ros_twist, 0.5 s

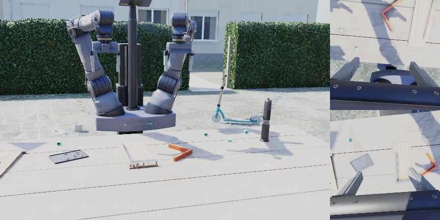R 403 -191 374, 0 1 -100, 0 100 1, 99. L 420 147 375, -1 0 -100, 0 -100 0, 110. Base. Camera 1880 -301 538, -94 25 -23, 25 97 2

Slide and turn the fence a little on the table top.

right_twist: {linear: {x: 0.067, y: 0.038, z: -0.160}, angular: {x: 0.00, y: 0.00, z: 0.01}}
right_gripper: {position: 0.063}
left_twist: {linear: {x: 0.000, y: 0.000, z: 0.000}, angular: {x: 0.00, y: 0.00, z: 0.00}}
left_gripper: {position: 0.110}
cmd_vel: {linear: {x: 0.000, y: 0.000}, angular: {z: 0.000}}
